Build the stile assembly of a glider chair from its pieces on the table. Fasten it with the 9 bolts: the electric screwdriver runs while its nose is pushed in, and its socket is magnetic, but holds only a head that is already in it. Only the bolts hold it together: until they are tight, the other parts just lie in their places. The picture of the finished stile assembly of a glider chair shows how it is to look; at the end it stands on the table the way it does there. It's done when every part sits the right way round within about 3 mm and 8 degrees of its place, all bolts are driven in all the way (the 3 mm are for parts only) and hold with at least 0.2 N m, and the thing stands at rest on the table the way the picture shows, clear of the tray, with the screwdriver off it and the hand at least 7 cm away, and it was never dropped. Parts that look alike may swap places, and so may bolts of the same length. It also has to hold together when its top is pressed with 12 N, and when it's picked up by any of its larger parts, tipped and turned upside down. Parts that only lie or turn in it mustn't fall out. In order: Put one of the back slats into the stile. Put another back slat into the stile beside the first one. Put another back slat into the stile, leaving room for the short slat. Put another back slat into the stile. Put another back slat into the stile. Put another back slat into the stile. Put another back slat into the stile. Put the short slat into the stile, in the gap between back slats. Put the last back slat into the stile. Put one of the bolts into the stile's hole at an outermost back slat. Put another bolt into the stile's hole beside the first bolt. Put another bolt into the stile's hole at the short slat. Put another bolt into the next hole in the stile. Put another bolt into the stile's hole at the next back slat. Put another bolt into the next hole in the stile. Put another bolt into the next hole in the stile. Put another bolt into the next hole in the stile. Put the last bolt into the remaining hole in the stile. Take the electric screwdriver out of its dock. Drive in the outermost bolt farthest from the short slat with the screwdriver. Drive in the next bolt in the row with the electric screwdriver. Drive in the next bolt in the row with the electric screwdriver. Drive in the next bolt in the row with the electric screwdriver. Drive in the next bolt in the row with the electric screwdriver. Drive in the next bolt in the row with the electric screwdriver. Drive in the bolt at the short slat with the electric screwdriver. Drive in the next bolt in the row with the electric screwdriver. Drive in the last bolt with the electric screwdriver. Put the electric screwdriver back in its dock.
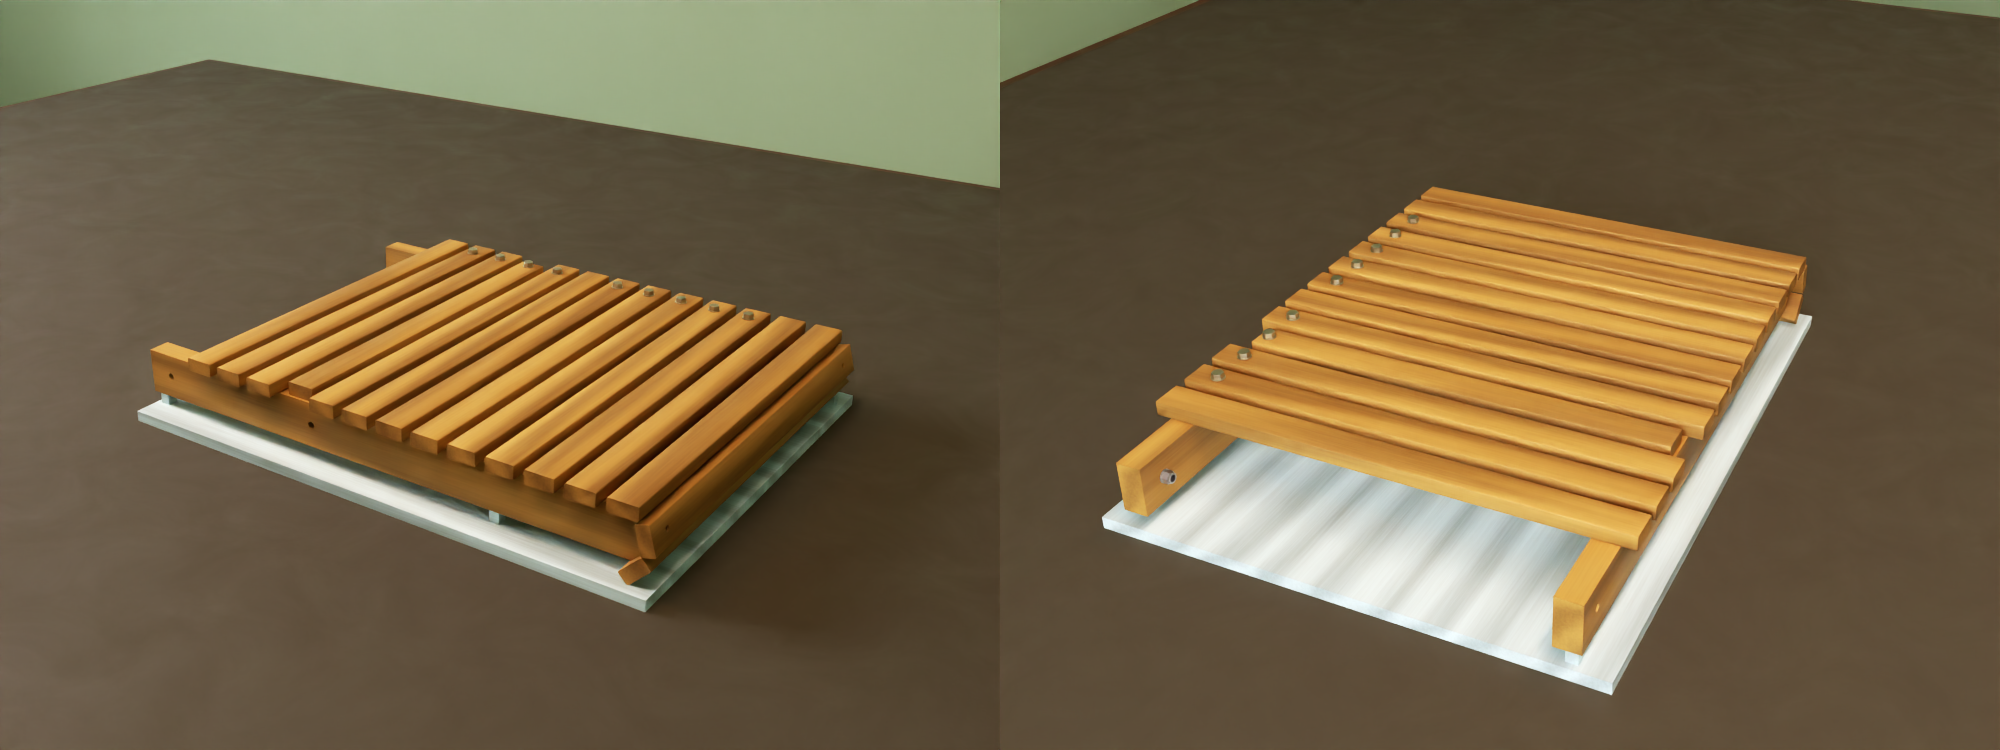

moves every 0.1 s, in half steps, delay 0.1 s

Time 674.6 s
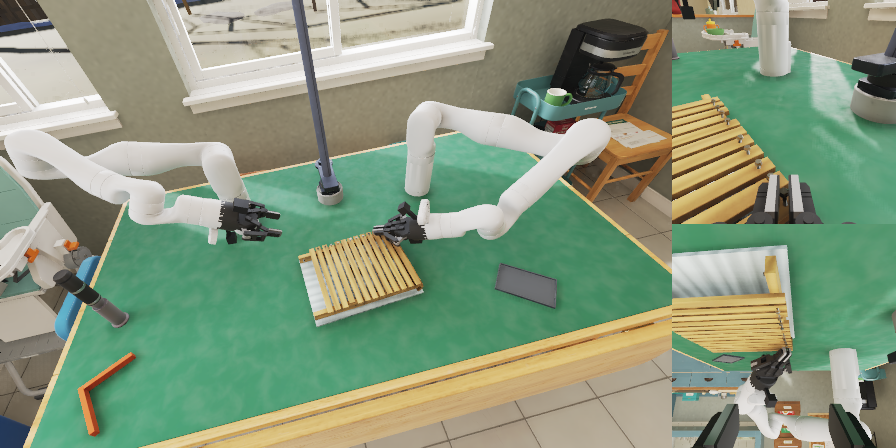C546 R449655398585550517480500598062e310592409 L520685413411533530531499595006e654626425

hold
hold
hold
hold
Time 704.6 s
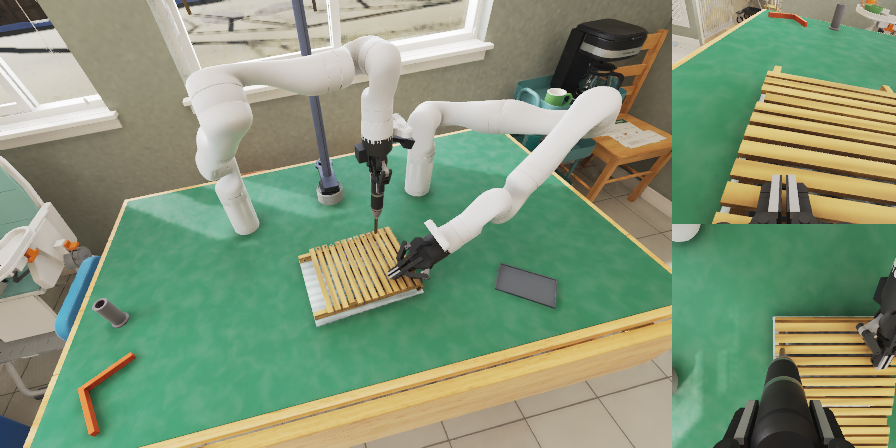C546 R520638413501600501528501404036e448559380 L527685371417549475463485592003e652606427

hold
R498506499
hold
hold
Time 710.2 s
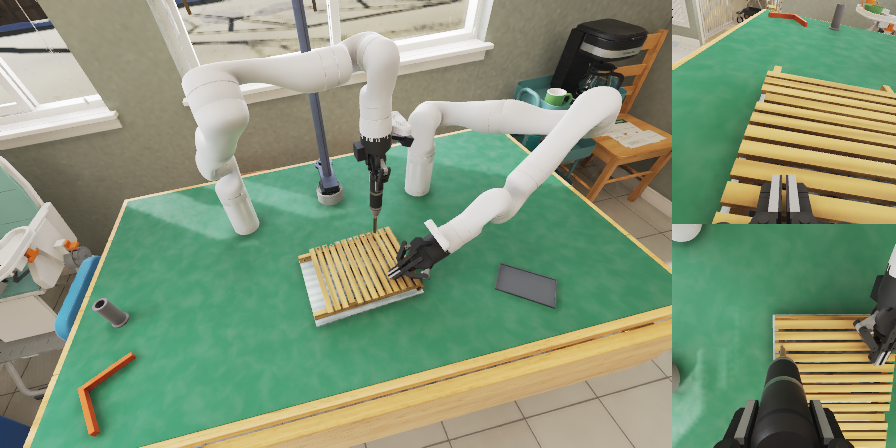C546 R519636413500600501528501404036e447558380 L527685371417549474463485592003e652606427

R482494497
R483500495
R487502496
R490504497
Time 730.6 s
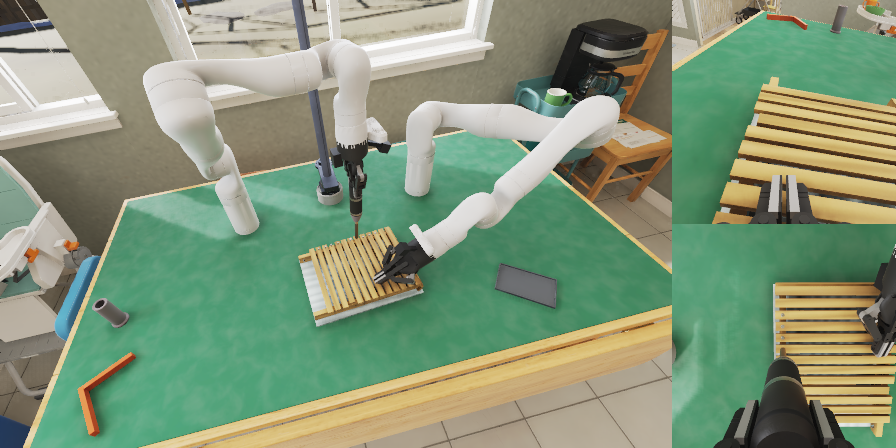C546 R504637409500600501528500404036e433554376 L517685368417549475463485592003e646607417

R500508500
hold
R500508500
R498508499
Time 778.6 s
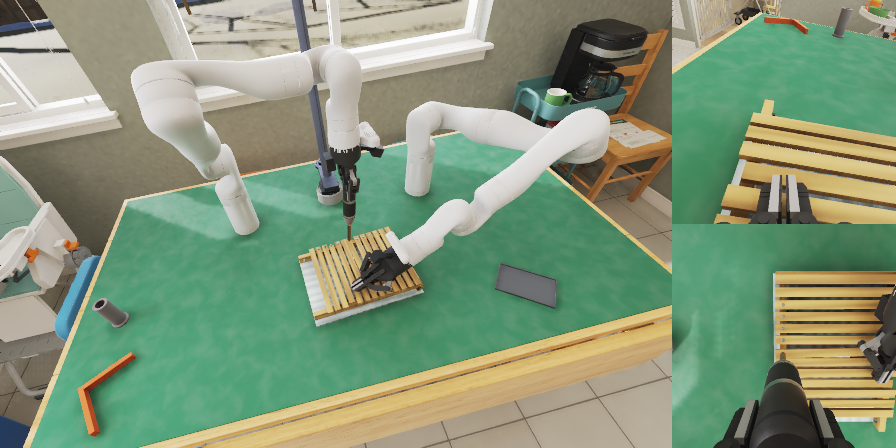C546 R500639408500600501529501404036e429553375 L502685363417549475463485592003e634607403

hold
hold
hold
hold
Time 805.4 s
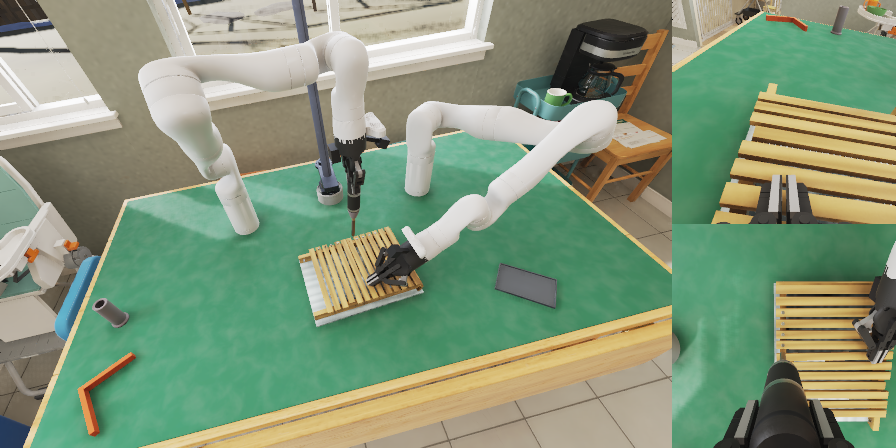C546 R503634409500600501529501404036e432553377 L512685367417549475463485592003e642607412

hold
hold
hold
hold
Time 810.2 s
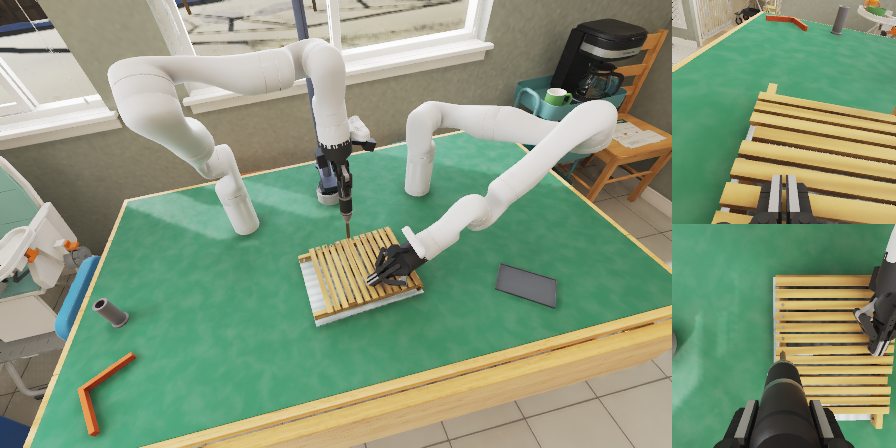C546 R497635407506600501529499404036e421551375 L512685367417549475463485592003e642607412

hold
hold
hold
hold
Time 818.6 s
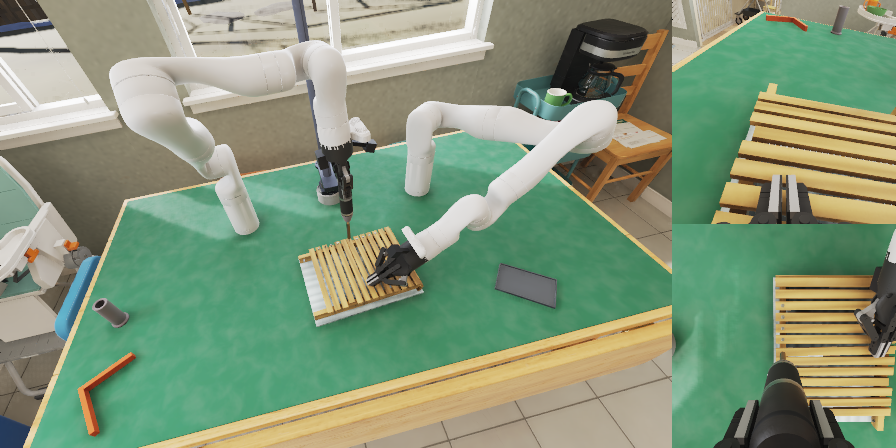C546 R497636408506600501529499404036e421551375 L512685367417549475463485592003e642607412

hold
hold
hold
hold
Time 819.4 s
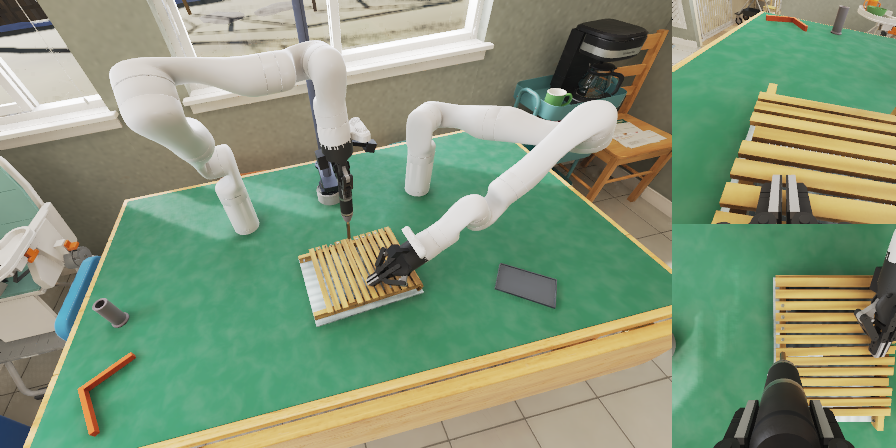C546 R497636408506600501529499404036e421551375 L512685367417549475463485592003e642607412

hold
hold
hold
hold
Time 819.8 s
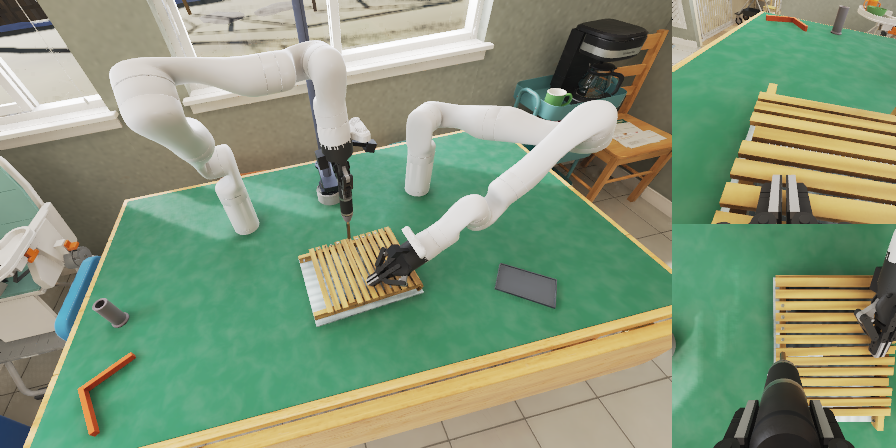C546 R497636408506600501529499404036e421551375 L512685367417549475463485592003e642607412

hold
hold
hold
hold
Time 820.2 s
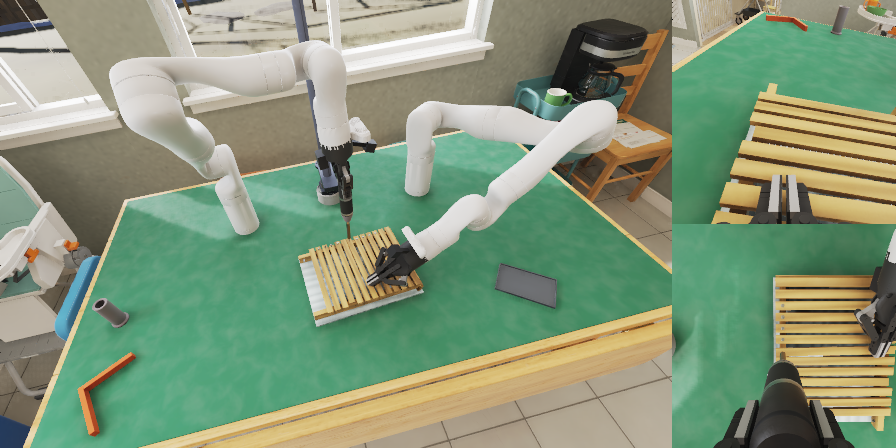C546 R497636408506600501529499404036e421551375 L512685367417549475463485592003e642607412

hold
hold
hold
hold
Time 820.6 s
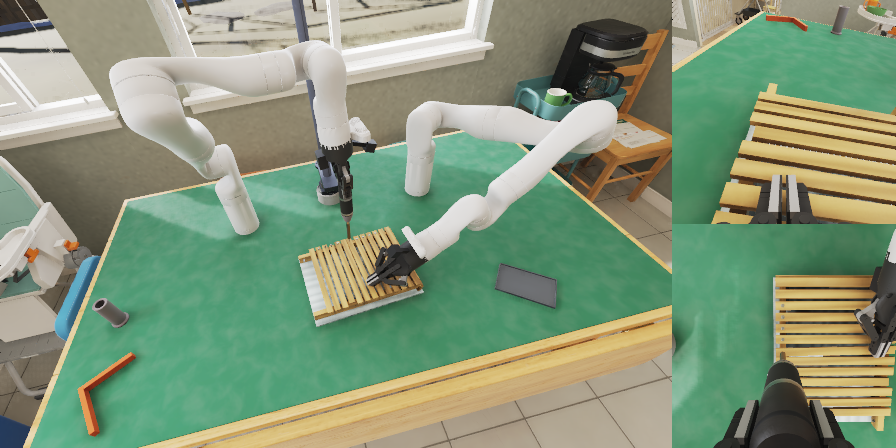C546 R497636408506600501529499404036e421551375 L512685367417549475463485592003e642607412

hold
hold
hold
hold
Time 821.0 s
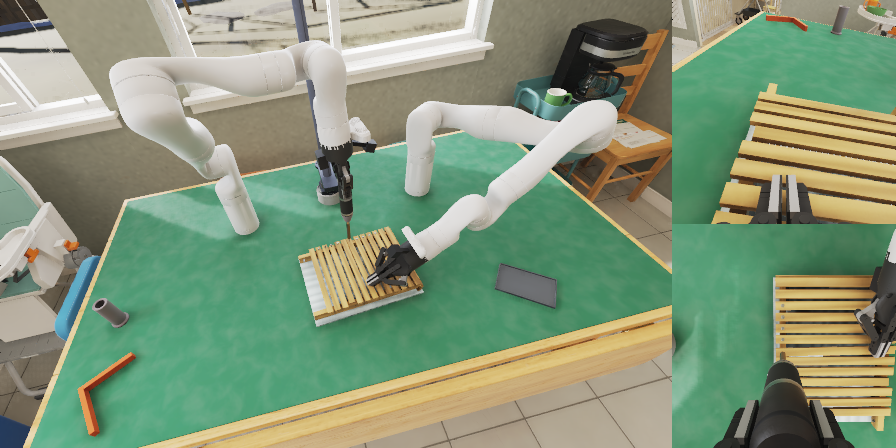C546 R497636408506600501529499404036e421551375 L512685367417549475463485592003e642607412

hold
R500498500
R500500500
hold
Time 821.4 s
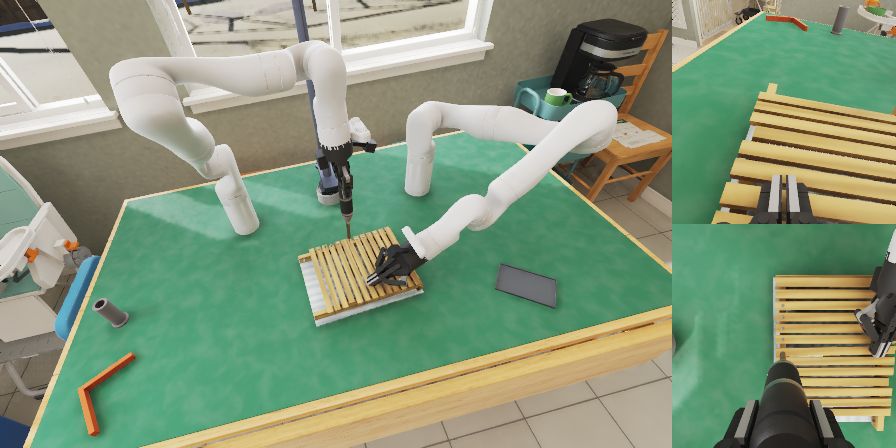C546 R497636408506600501529499404036e421551375 L512685367417549475463485592003e642607412

R500500500
R501500498
R500502500
R500502500
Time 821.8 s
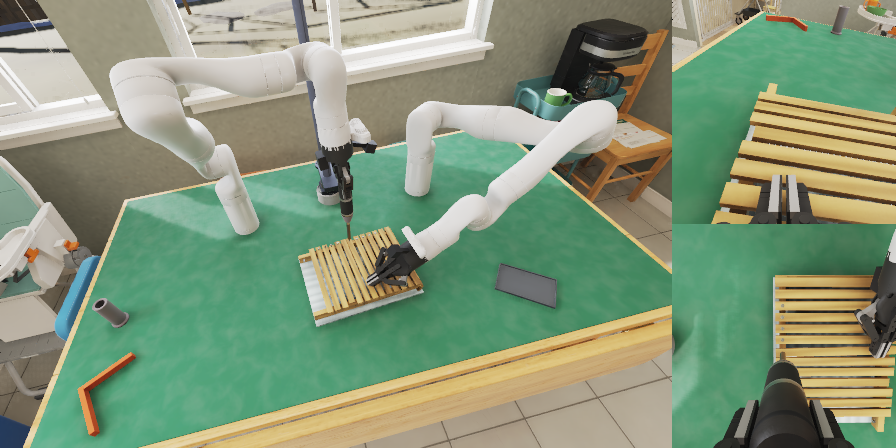C546 R497637408506600501529499404036e421552375 L512685367417549475463485592003e642607412

hold
R500500500
hold
R500500500
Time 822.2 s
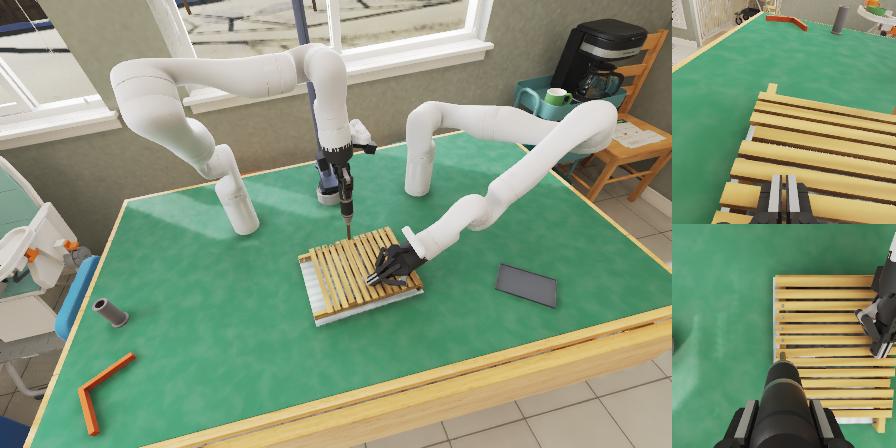C546 R497637408506600501529499404036e421552375 L512685367417549475463485592003e642607412

R500500500
hold
hold
R500498500
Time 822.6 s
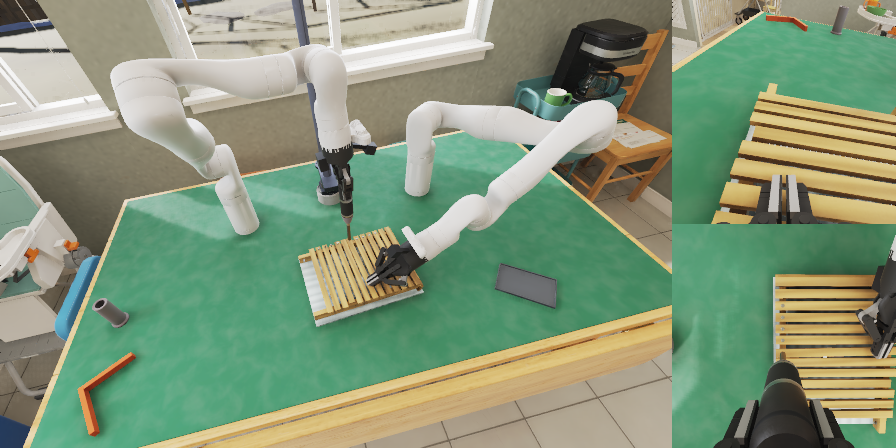C546 R497638408506600501529499404036e422552374 L512685367417549475463485592003e642607412

hold
hold
hold
hold
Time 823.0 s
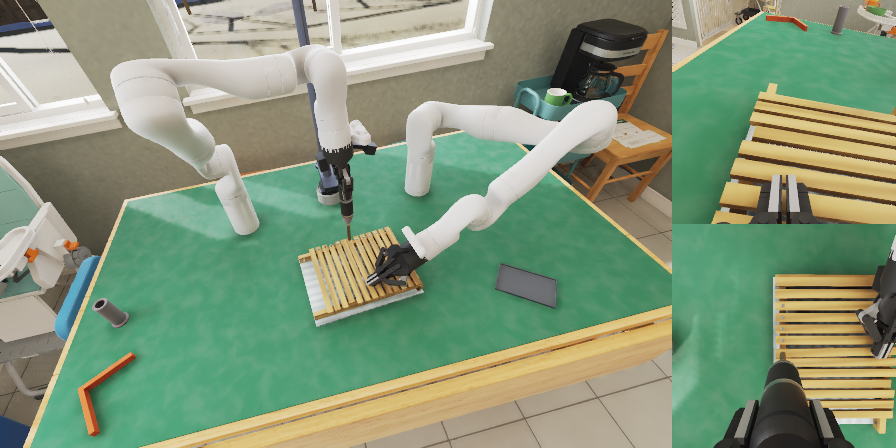C546 R497638408506600501529499404036e422552374 L512685367417549475463485592003e642607412

hold
hold
hold
hold
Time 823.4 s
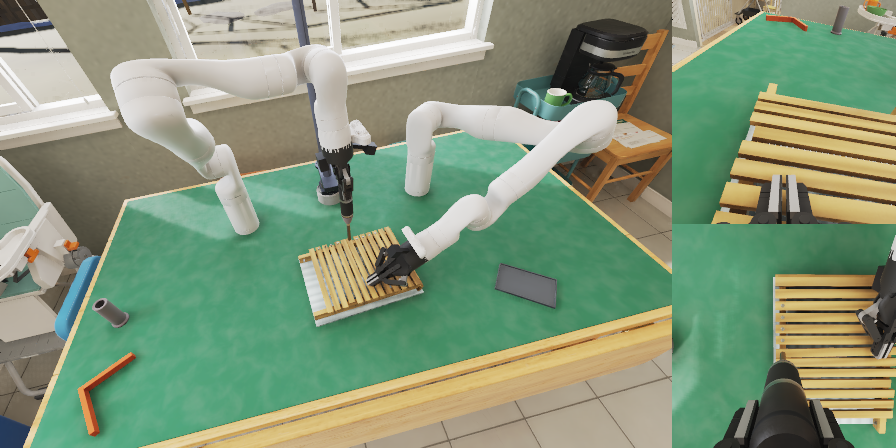C546 R497638408506600501529499404036e422552374 L512685367417549475463485592003e642607412

hold
hold
hold
hold
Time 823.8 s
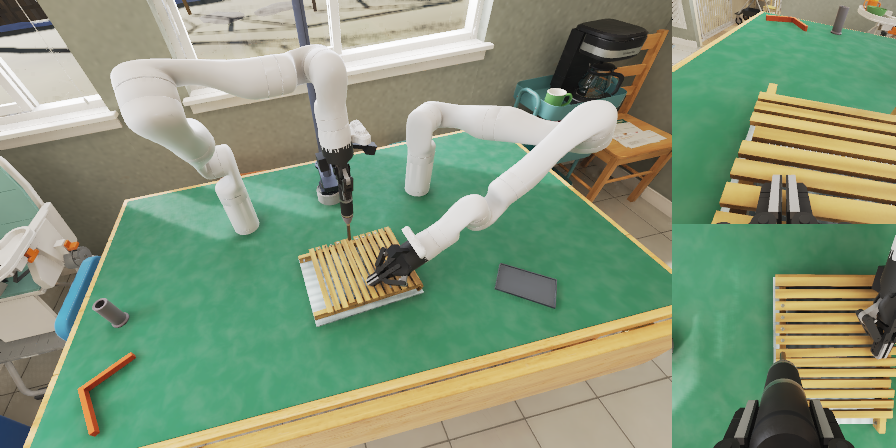C546 R497638408506600501529499404036e422552374 L512685367417549475463485592003e642607412

hold
hold
hold
hold
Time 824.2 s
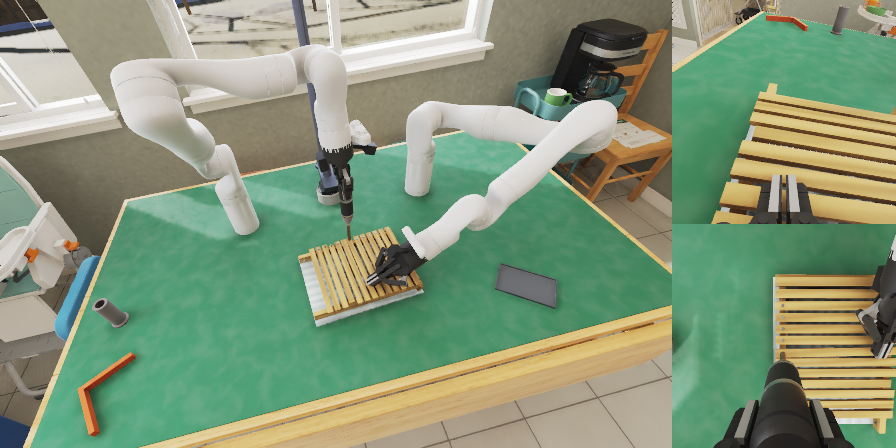C546 R497638408506600501529499404036e422552374 L512685367417549475463485592003e642607412

hold
hold
hold
hold
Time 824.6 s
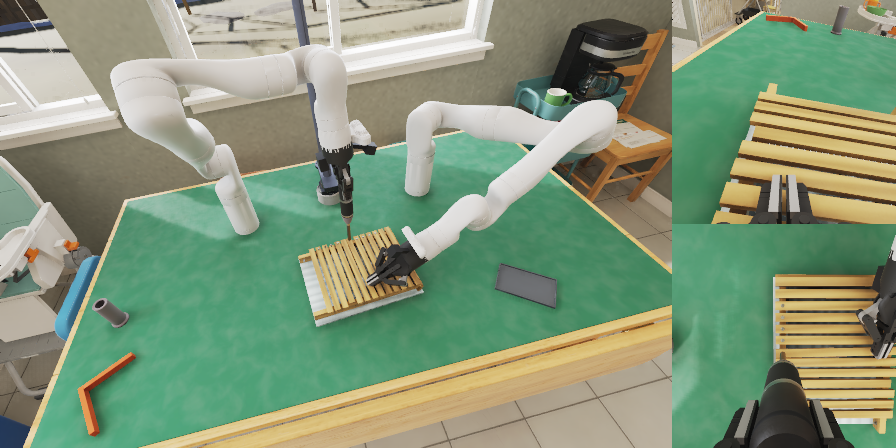C546 R497638408506600501529499404036e422552374 L512685367417549475463485592003e642607412

hold
hold
hold
hold
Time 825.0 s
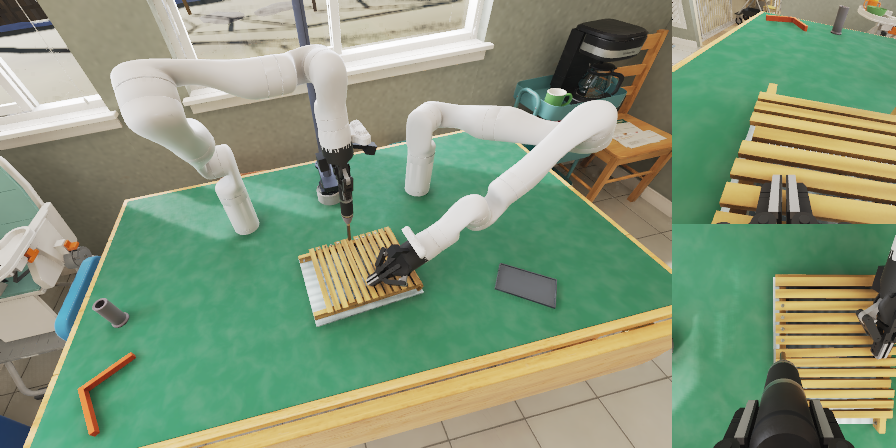C546 R497638408506600501529499404036e422552374 L512685367417549475463485592003e642607412

hold
hold
hold
hold
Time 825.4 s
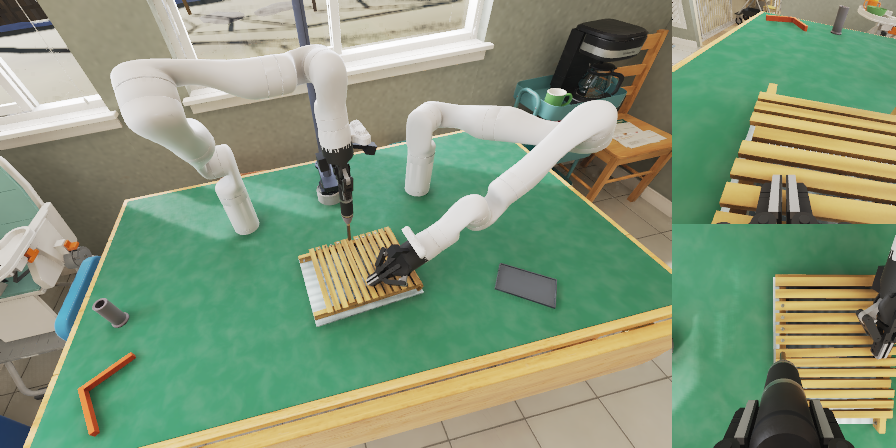C546 R497638408506600501529499404036e422552374 L512685367417549475463485592003e642607412

hold
hold
hold
hold
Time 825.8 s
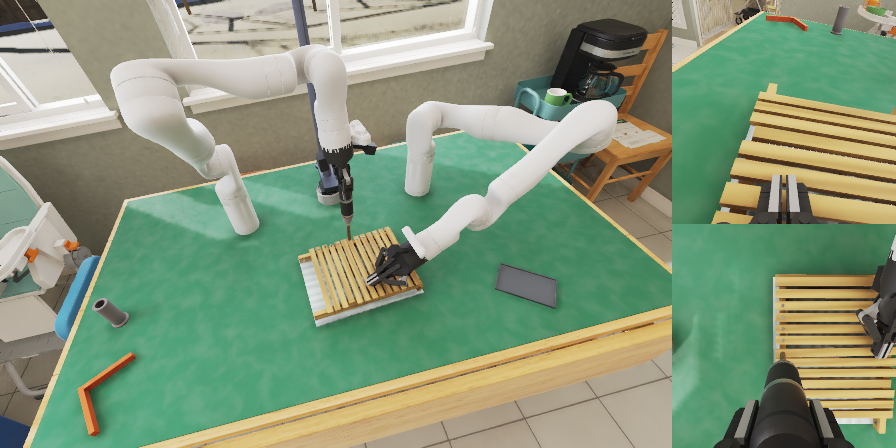C546 R497638408506600501529499404036e422552374 L512685367417549475463485592003e642607412

hold
hold
hold
hold
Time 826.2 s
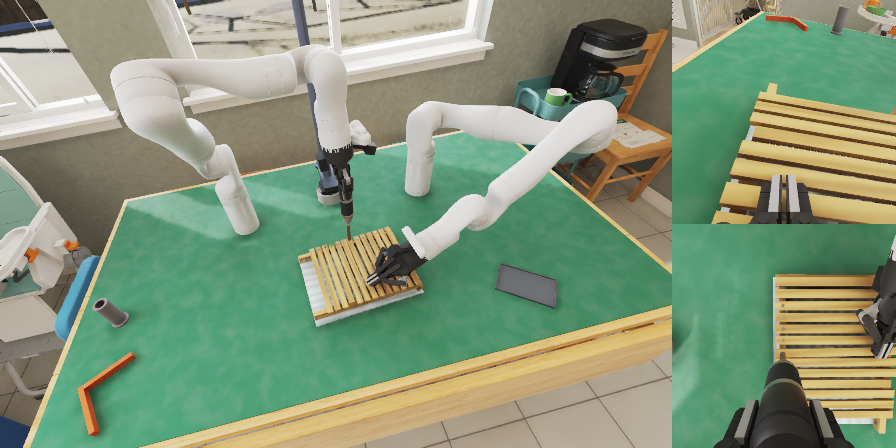C546 R497638408506600501529499404036e422552374 L512685367417549475463485592003e642607412

hold
hold
hold
hold
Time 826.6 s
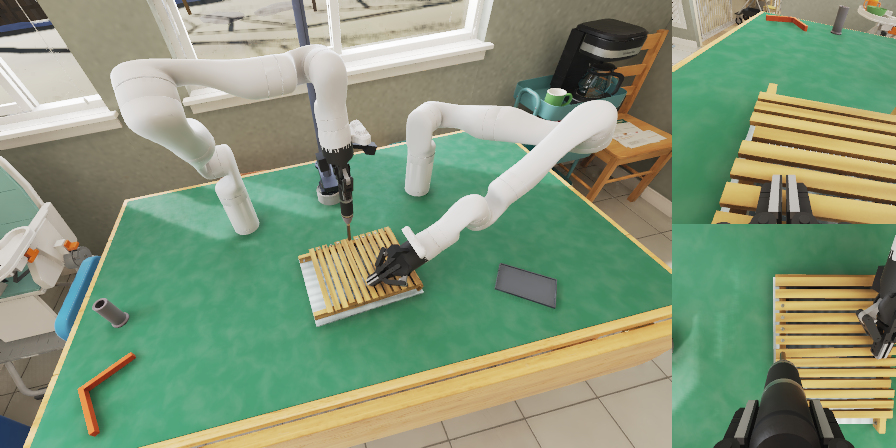C546 R497638408506600501529499404036e422552374 L512685367417549475463485592003e642607412

hold
hold
hold
hold
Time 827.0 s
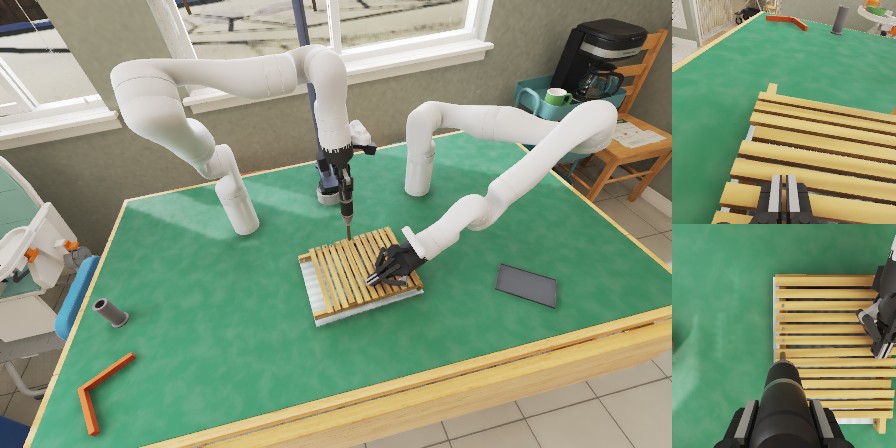C546 R497638408506600501529499404036e422552374 L512685367417549475463485592003e642607412

hold
hold
hold
hold
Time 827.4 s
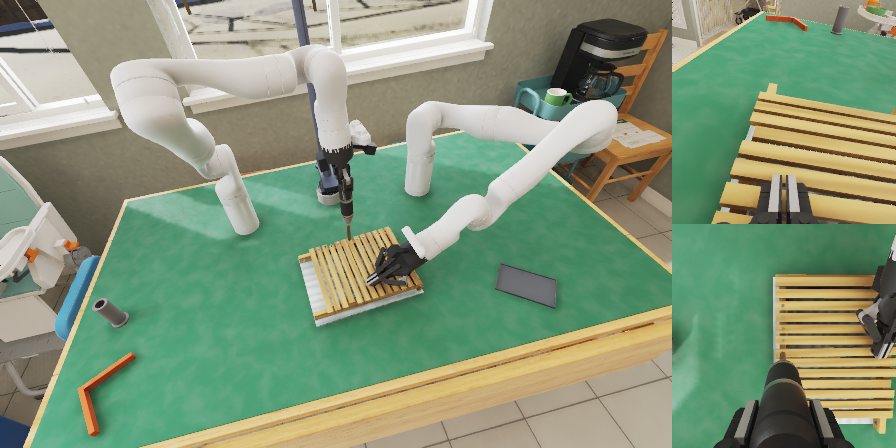C546 R497638408506600501529499404036e422552374 L512685367417549475463485592003e642607412

hold
hold
hold
hold
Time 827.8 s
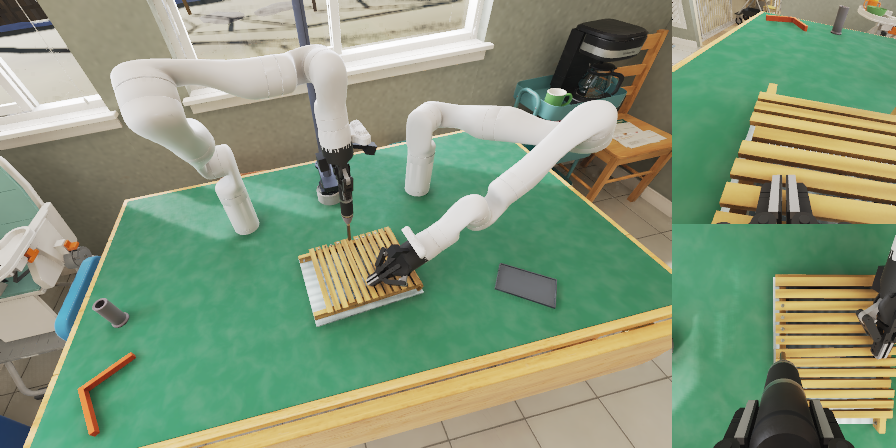C546 R497638408506600501529499404036e422552374 L512685367417549475463485592003e642607412

hold
L498504499
L498500499
L494494500
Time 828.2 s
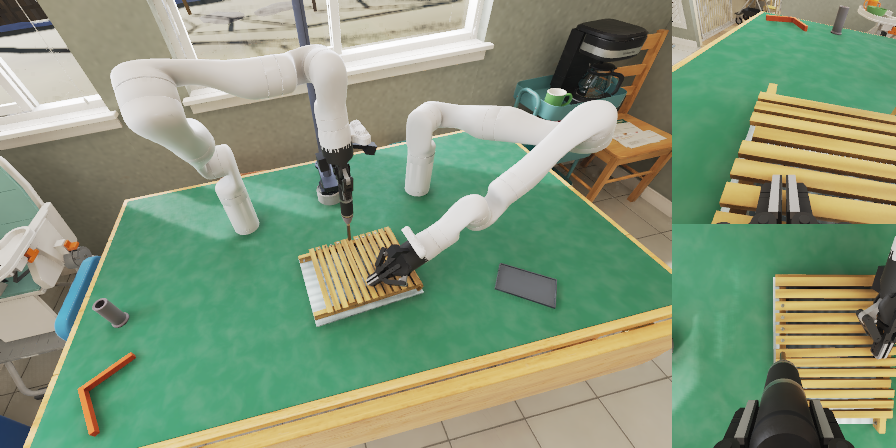C546 R497638408506600501529499404036e421552374 L512685367417549475463485592003e642607412

L486488498
L477488493
L470494489
L466500488
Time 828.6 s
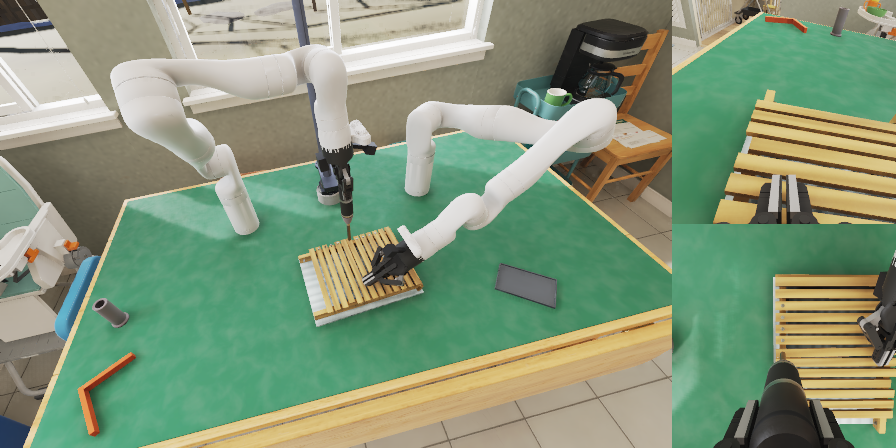C546 R497638408506600501529499404036e422552374 L509683366417549475463485592003e640605410

R502496501 L466500488
L476502489
L485504494
R502498501 L492506498
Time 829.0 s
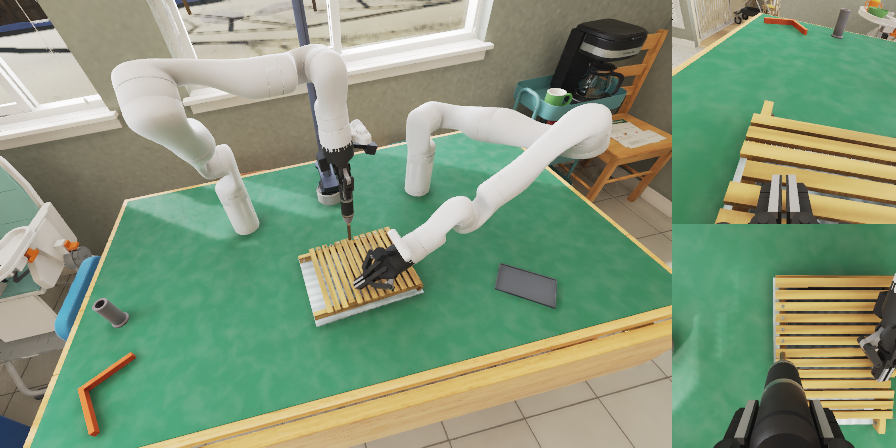C546 R498638408506600501529499404036e422552374 L503683364417550475463485592003e634605405

L496508501
L498508501
R502498501 L499508502
L500506500
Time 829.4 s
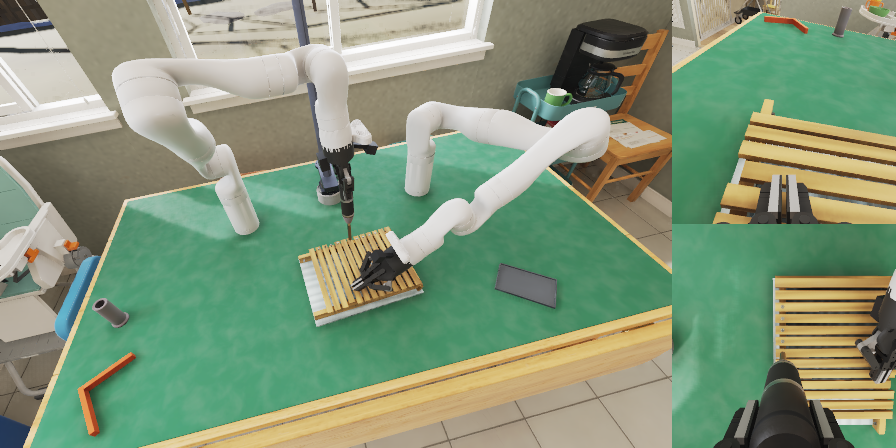C546 R498638408506600501529499404036e422552375 L502685364417549475463485592003e634606403

R502496501
hold
hold
hold
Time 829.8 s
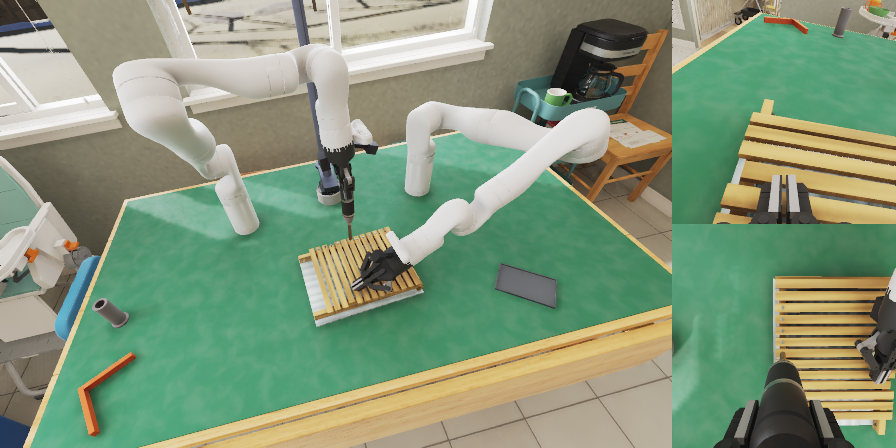C546 R498637408506600501529499404036e422552375 L502685364417549475463485592003e634607404

hold
R500498500
hold
hold
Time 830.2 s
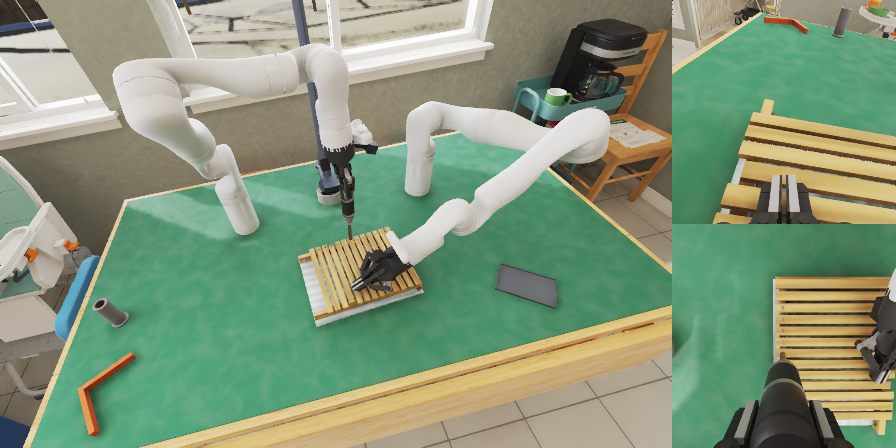C546 R498637408506600501529499404036e422552375 L502685364417549475463485592003e634607404

hold
hold
hold
hold
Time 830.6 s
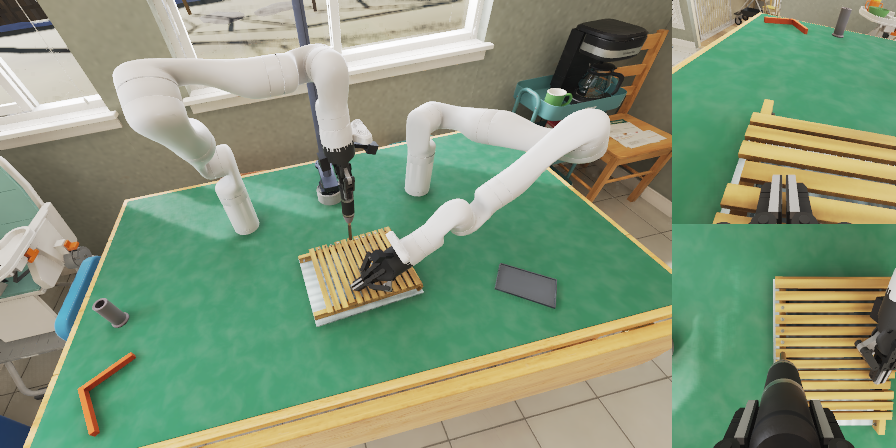C546 R498637408506600501529499404036e422552375 L502685364417549475463485592003e634607404

hold
hold
hold
hold
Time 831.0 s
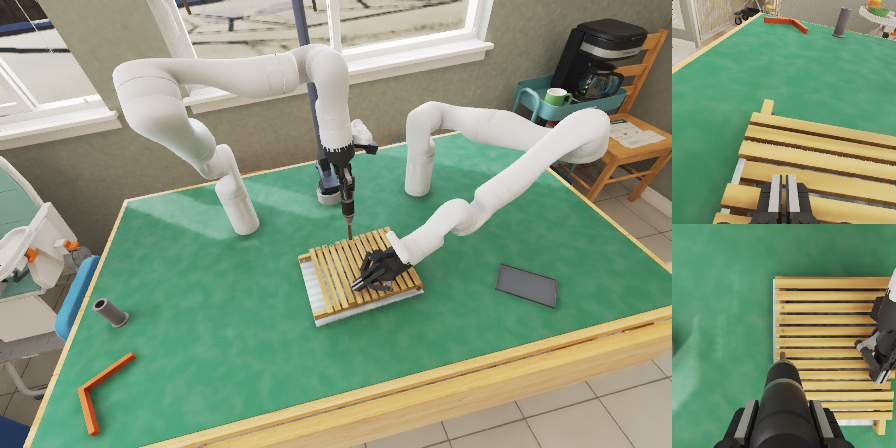C546 R498638408506600501529499404036e422552375 L502685364417549475463485592003e634607404

hold
hold
hold
hold
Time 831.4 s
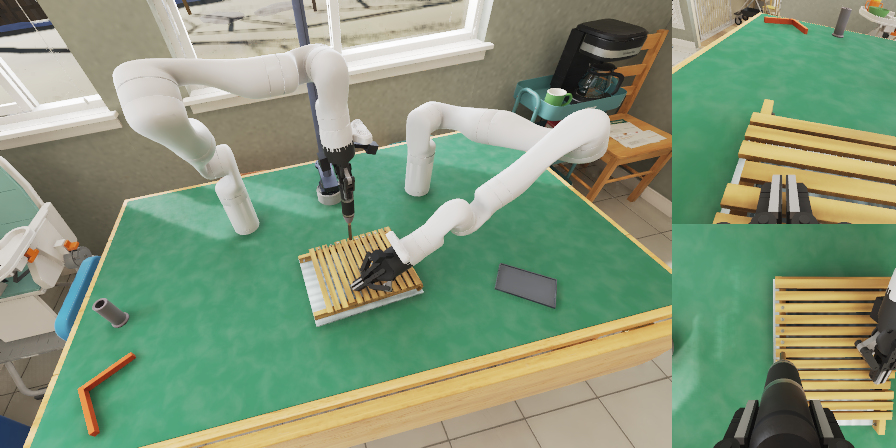C546 R498638408506600501529499404036e422552375 L502685364417549475463485592003e634607404

hold
hold
hold
hold
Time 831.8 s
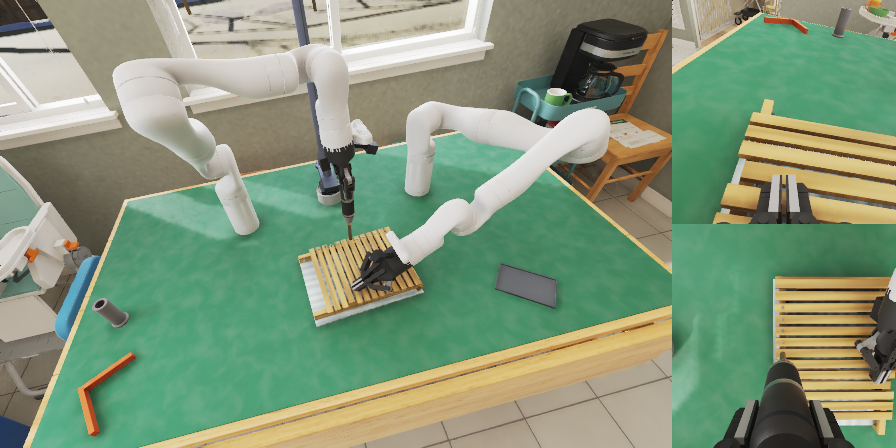C546 R498638408506600501529499404036e422552375 L502685364417549475463485592003e634607404

hold
hold
hold
hold
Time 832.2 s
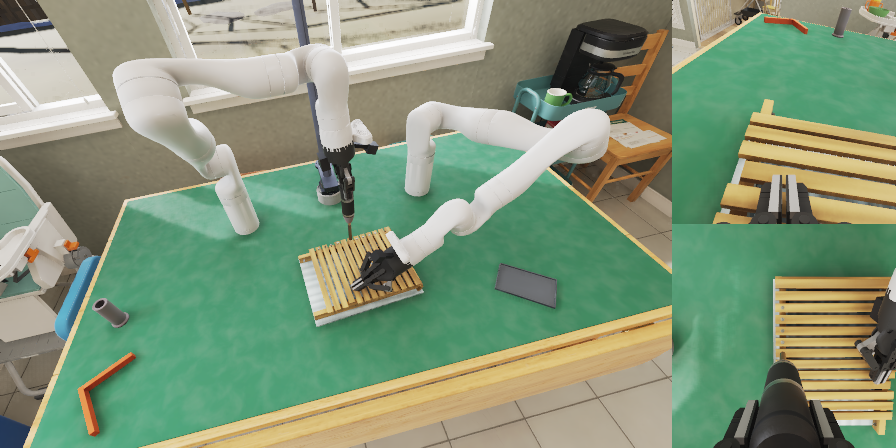C546 R498638408506600501529499404036e422552375 L502685364417549475463485592003e634607404

hold
hold
hold
hold
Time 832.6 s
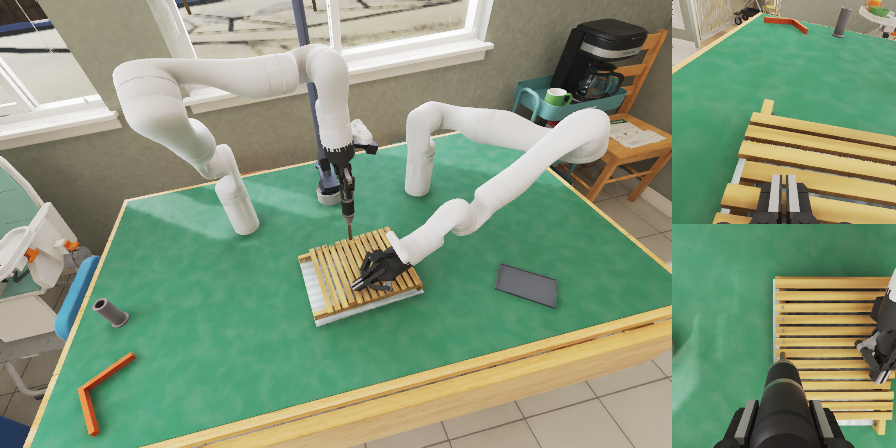C546 R498638408506600501529499404036e422552375 L502685364417549475463485592003e634607404

hold
hold
hold
hold
